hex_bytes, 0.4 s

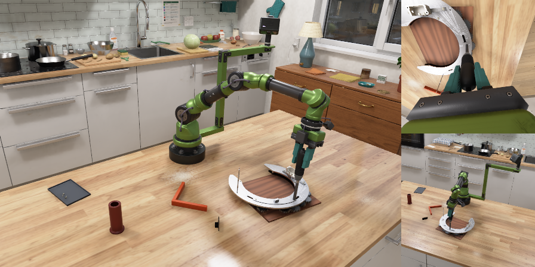R 358 551 979, -12 99 -10, 61 0 -79, 31. Camera 747, 1 42 91, 100 -3 0

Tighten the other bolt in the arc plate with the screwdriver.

7E87FA797800800800FFF
